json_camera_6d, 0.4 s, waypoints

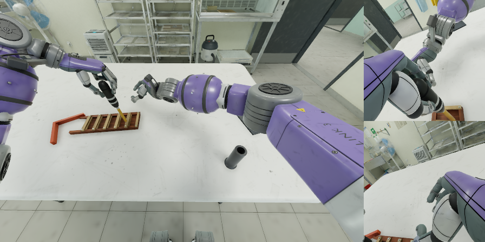R -224 -120 547, -87 38 31, -10 -76 64, 29, tips 16 16 107, 16 77 107, 7 43 74, -10 40 66. L -267 -107 438, 15 64 75, -86 46 -23, 22, tips 15 -25 124, 24 -63 125, 5 -62 126, -10 -43 56. Base. Head 0 50. Camera 1237, 0 -64 -77
{"right": {"position": [-0.224, -0.120, 0.547], "rotation": [-0.481, -0.525, -0.702, -0.102, -0.762, 0.639], "gripper": 0.029, "thumb": [0.016, 0.016, 0.107], "index": [0.016, 0.077, 0.107], "middle": [0.007, 0.043, 0.074], "ring": [-0.010, 0.040, 0.066]}, "left": {"position": [-0.267, -0.107, 0.438], "rotation": [0.490, 0.611, -0.622, -0.859, 0.459, -0.225], "gripper": 0.022, "thumb": [0.015, -0.025, 0.124], "index": [0.024, -0.063, 0.125], "middle": [0.005, -0.062, 0.126], "ring": [-0.010, -0.043, 0.056]}, "base": [0.000, 0.000, 0.000], "head": [0.000, 0.873]}

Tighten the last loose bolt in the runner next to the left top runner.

{"right": {"position": [-0.223, -0.120, 0.547], "rotation": [-0.482, -0.525, -0.702, -0.103, -0.762, 0.640], "gripper": 0.028, "thumb": [0.016, 0.017, 0.107], "index": [0.017, 0.077, 0.107], "middle": [0.007, 0.044, 0.074], "ring": [-0.010, 0.040, 0.066]}, "left": {"position": [-0.255, -0.100, 0.429], "rotation": [0.482, 0.622, -0.617, -0.872, 0.407, -0.270], "gripper": 0.007, "thumb": [0.016, -0.047, 0.117], "index": [0.022, -0.053, 0.122], "middle": [0.005, -0.050, 0.121], "ring": [-0.010, -0.043, 0.056]}, "base": [0.000, 0.000, 0.000], "head": [0.000, 0.872]}
